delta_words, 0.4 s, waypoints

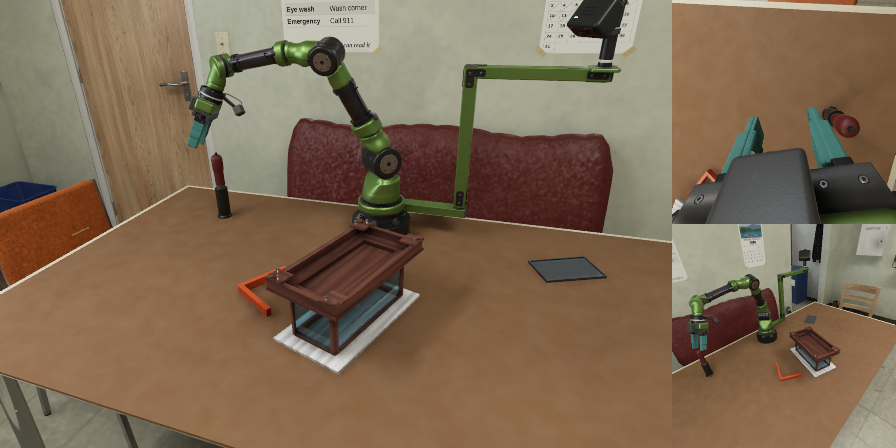R -407 354 1305, -43 90 -11, 1 13 99, 54. Camera 625, -1 43 90, 100 3 0

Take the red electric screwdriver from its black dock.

R right 20 down 44 away 73 tipaway 5 cw 18 tipright 6
